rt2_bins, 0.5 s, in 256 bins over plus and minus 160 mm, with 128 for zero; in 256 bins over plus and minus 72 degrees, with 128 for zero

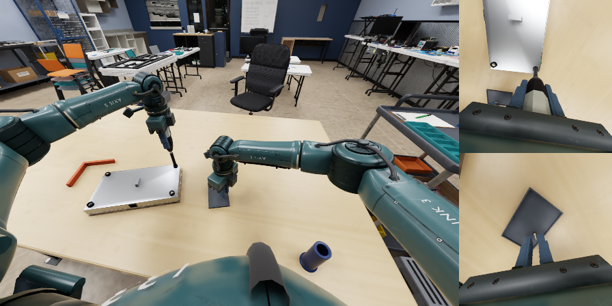R 441 93 33, 0 0 -100, 91 -42 0, 13. L 529 325 171, 0 0 -100, 97 23 0, 33. Base. Head 10 41. Camera 112 15 519, 74 13 -66, 17 -98 0

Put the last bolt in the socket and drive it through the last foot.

0 128 128 128 128 128 128 225 127 128 150 128 128 128 255 128 128 128 128 128
